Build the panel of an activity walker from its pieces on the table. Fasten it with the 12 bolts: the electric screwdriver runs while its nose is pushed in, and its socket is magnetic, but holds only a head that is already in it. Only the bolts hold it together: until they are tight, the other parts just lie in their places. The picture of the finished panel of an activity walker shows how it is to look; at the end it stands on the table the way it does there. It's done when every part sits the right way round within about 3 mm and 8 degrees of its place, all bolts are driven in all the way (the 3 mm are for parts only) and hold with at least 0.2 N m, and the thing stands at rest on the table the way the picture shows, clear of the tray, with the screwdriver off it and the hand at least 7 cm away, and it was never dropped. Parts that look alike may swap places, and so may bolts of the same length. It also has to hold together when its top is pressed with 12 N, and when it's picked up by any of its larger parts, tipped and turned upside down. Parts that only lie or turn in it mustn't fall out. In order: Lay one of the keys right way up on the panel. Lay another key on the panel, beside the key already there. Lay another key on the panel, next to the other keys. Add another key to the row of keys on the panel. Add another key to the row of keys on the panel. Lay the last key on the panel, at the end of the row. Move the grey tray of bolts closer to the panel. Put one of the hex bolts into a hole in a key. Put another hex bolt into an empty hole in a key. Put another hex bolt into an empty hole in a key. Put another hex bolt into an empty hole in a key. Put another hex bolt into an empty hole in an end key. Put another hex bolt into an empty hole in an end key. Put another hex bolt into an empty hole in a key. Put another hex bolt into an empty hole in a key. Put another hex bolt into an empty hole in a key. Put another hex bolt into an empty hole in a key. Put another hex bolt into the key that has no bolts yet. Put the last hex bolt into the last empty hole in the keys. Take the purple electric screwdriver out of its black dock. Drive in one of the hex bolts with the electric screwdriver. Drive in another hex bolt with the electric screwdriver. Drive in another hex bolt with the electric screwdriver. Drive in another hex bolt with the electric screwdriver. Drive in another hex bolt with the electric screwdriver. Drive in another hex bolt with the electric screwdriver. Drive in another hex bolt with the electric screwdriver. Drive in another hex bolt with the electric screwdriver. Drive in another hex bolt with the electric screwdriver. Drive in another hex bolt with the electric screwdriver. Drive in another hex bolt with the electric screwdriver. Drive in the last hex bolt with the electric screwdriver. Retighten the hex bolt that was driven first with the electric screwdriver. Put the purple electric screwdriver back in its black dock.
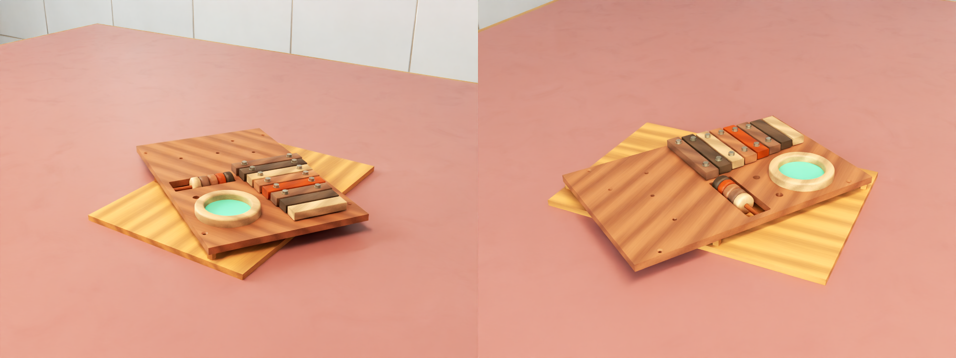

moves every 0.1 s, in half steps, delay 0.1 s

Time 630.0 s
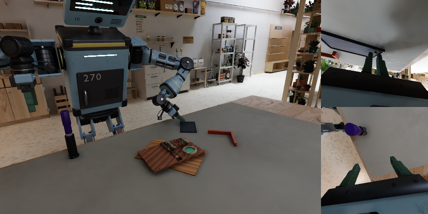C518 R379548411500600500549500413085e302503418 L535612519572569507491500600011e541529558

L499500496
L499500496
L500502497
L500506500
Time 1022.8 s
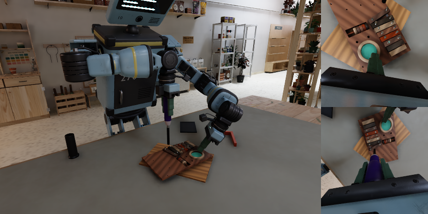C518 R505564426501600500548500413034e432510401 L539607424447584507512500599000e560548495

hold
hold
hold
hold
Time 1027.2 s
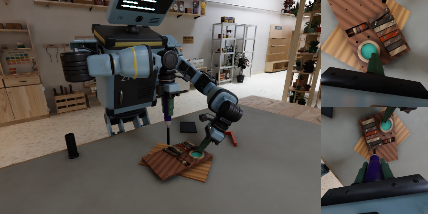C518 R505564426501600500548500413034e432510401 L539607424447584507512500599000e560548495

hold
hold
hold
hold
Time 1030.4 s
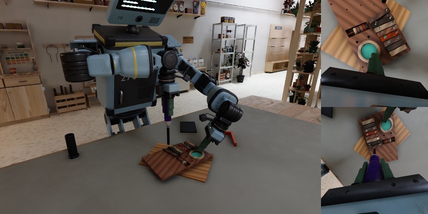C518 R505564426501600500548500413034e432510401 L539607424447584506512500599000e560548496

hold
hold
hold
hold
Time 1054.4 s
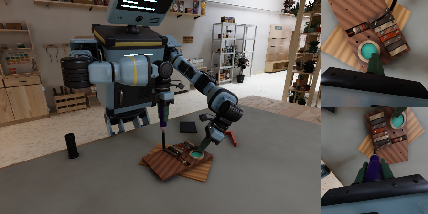C518 R500573434500600501548501413034e431515401 L539607423447585506512500599000e560548496

hold
hold
hold
hold
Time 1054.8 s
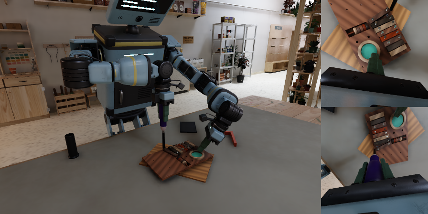C518 R500573434500600501548501413034e431515401 L539607423447585506512500599000e560548496

hold
hold
hold
hold
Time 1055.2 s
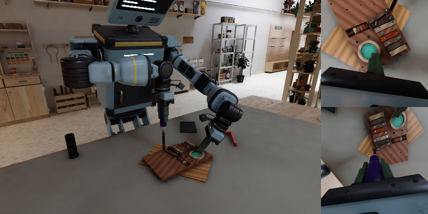C518 R500573434500600501548501413034e431515401 L539607423447585506512500599000e560548496

hold
hold
hold
hold
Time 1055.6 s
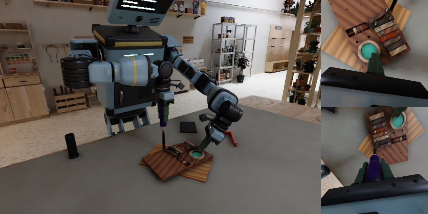C518 R500573434500600501548501413034e431515401 L539607423447585506512500599000e560548496

hold
hold
hold
hold
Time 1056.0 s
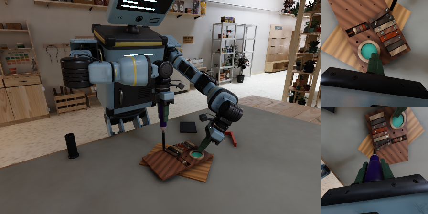C518 R500573434500600501549501413034e431515401 L539607423447585506512500599000e560548496

hold
hold
hold
hold
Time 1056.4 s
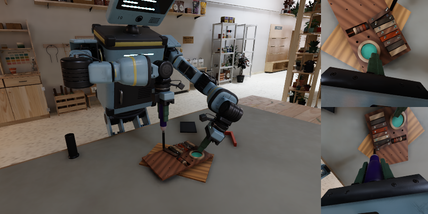C518 R500573434500600501548501413034e431515401 L539607423447585506512500599000e560548496

hold
hold
hold
hold
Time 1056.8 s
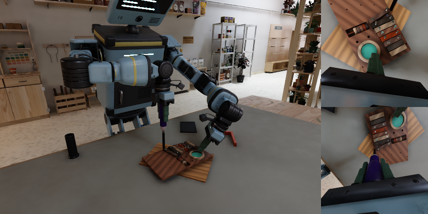C518 R500573434500600501549501413034e431515401 L539607423447585506512500599000e560548496

hold
hold
hold
hold
hold
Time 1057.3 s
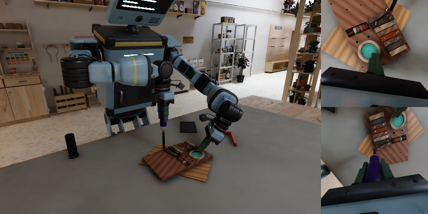C518 R500573434500600501548501413034e431515401 L539607423447585506512500599000e560548496

hold
hold
hold
hold
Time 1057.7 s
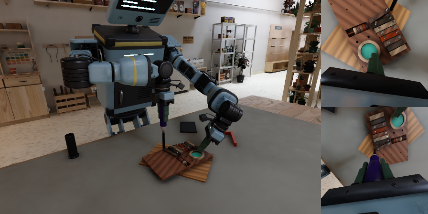C518 R500573434500600501548501413034e431515401 L539607423447585506512500599000e560548496

hold
hold
hold
hold
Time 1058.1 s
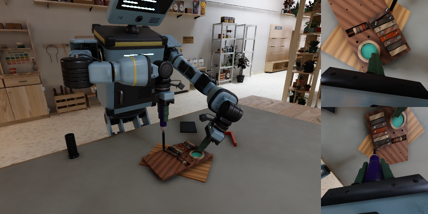C518 R500573434500600501548501413034e431515401 L539607423447585506512500599000e560548496

hold
hold
hold
hold
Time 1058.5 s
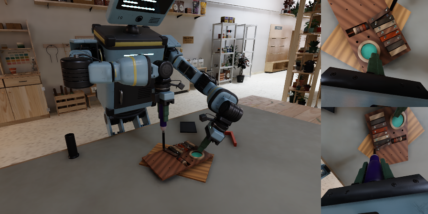C518 R500573434500600501548501413034e431515401 L539607423447585506512500599000e560548496

hold
hold
hold
hold
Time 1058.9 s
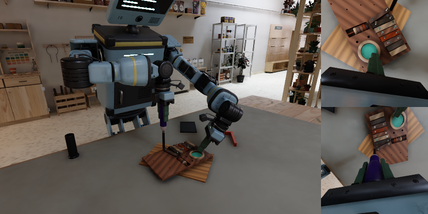C518 R500573434500600501549501413034e431515401 L539607423447585506512500599000e560548496

hold
hold
hold
hold
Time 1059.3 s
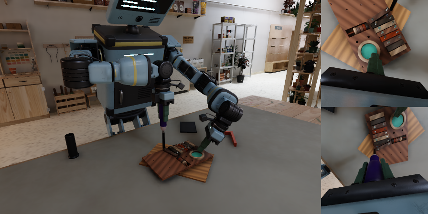C518 R500573434500600501549501413034e431515401 L539607423447585506512500599000e560548496

hold
hold
hold
hold
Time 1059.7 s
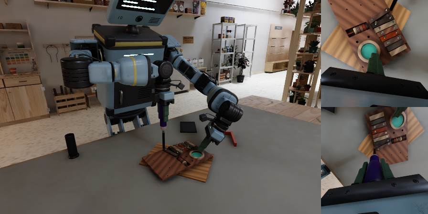C518 R500573434500600501548501413034e431515401 L539607423447585506512500599000e560548496

hold
hold
hold
hold
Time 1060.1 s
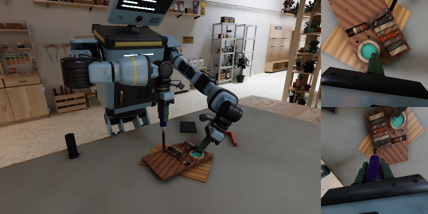C518 R500573434500600501549501413034e431515401 L539607423447585506512500599000e560548496

hold
hold
hold
hold
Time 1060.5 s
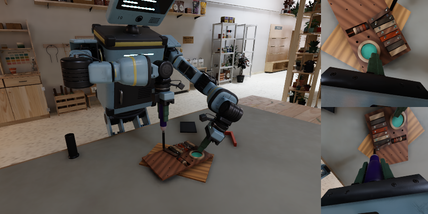C518 R500573434500600501548501413034e431515401 L539607423447585506512500599000e560548496

hold
hold
hold
hold
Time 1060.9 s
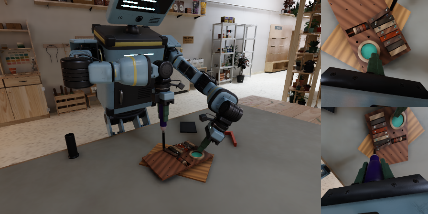C518 R500573434500600501548501413034e431515401 L539607423447585506512500599000e560548496

hold
hold
hold
hold
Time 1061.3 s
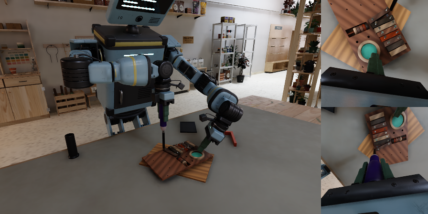C518 R500573434500600501549501413034e431515401 L539607423447585506512500599000e560548496

hold
hold
hold
hold
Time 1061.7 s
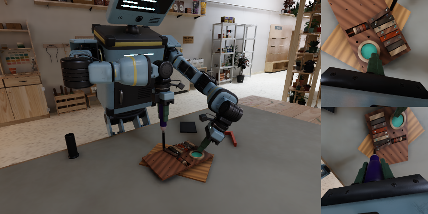C518 R500573434500600501549501413034e431515401 L539607423447585506512500599000e560548496

hold
hold
hold
hold
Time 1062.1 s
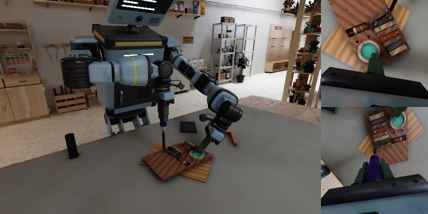C518 R500573434500600501548501413034e431515401 L539607423447585506512500599000e560548496

hold
hold
hold
hold
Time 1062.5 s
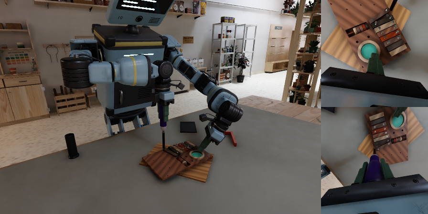C518 R500573434500600501548501413034e431515401 L539607423447585506512500599000e560548496

hold
hold
hold
hold
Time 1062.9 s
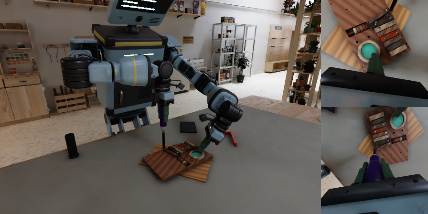C518 R500573434500600501548501413034e431515401 L539607423447585506512500599000e560548496

hold
hold
hold
hold
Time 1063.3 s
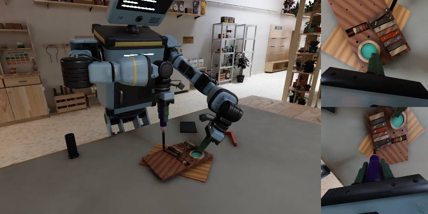C518 R500573434500600501548501413034e431515401 L539607423447585506512500599000e560548496

hold
hold
hold
hold
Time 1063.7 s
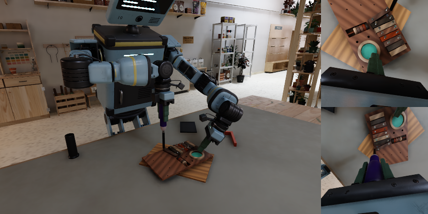C518 R500573434500600501548501413034e431515401 L539607423447585506512500599000e560548496

hold
hold
hold
hold
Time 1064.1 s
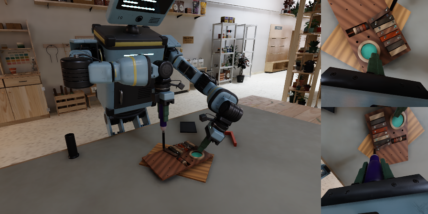C518 R500573434500600501548501413034e431515401 L539607423447585506512500599000e560548496

hold
hold
hold
hold
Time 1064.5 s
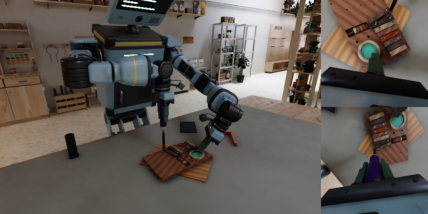C518 R500573434500600501549501413034e431515401 L539607423447585506512500599000e560548496

R500500500
R498496501
R498488501
R500482500
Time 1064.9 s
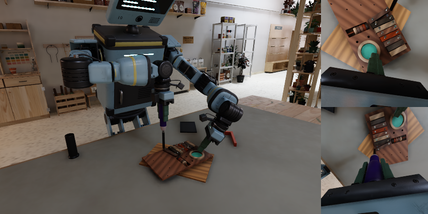C518 R500573435500600500548500413034e431515401 L539607423447585506512500599000e560548496

R508478491
R519480479
R531486465
R538494455
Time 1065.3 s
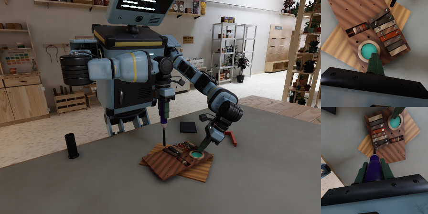C518 R503569432500600500549500413034e432512401 L539607423447585506512500599000e560548496

R543498448
R543502448
R536504456
R530508466
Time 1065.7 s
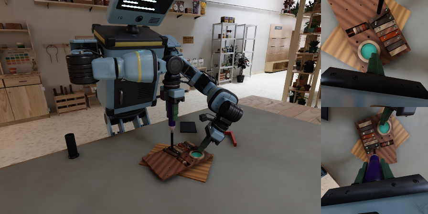C518 R512569421500600501549501413034e437512403 L539607423447585506512500599000e560548496

R518512481
R508514491
R502510496
R500506497
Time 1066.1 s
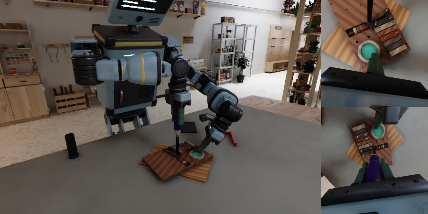C518 R515571418500600500549500413034e439514404 L539607423447585506512500599000e560548496

hold
hold
hold
hold
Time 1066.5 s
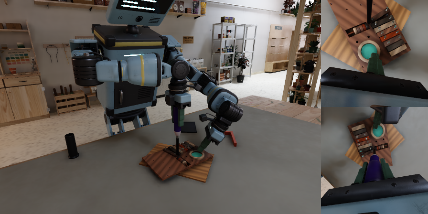C518 R515572418500600500549500413034e439514404 L539607423447585506512500599000e560548496

hold
hold
hold
hold
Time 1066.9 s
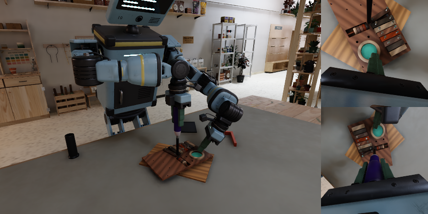C518 R515572418500600500549500413034e439514404 L539607423447585506512500599000e560548496

hold
hold
hold
hold
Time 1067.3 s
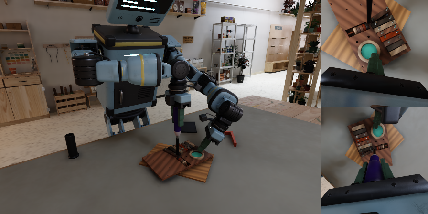C518 R515572418500600500549500413034e439514404 L539607423447585506512500599000e560548496

hold
hold
hold
hold
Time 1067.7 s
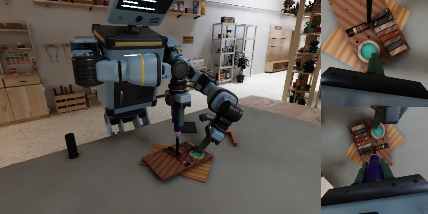C518 R515572418500600500549500413034e439514404 L539607423447585506512500599000e560548496

hold
hold
hold
hold
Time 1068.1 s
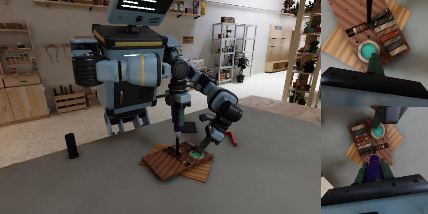C518 R515572418500600500549500413034e439514404 L539607423447585506512500599000e560548496

hold
hold
hold
hold
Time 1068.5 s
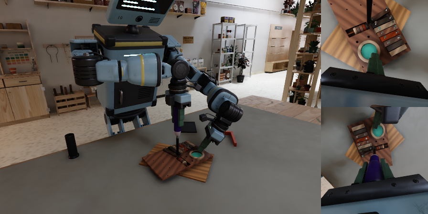C518 R515572418500600500549500413034e439514404 L539607423447585506512500599000e560548496

hold
hold
hold
hold
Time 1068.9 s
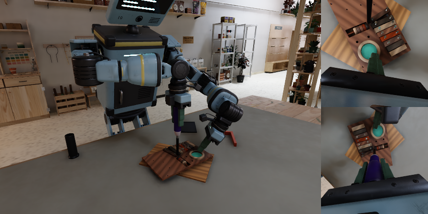C518 R515572418500600500549500413034e439514404 L539607423447585506512500599000e560548496

hold
hold
hold
hold
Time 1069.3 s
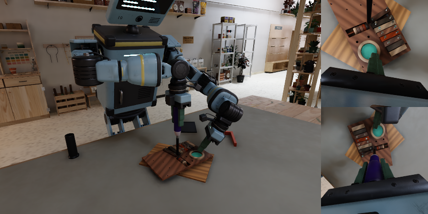C518 R515572418500600500549500413034e439514404 L539607423447585506512500599000e560548496

hold
hold
hold
hold
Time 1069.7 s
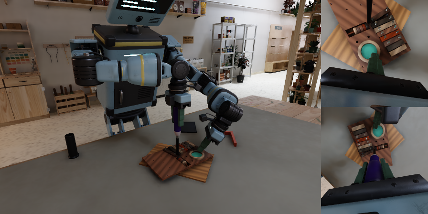C518 R515572418500600500549500413034e439514404 L539607423447585506512500599000e560548496

hold
hold
hold
hold
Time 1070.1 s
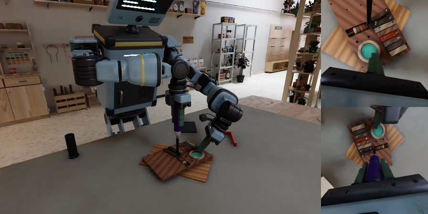C518 R515572418500600500549500413034e439514404 L539607423447585506512500599000e560548496

hold
hold
R500502500
hold
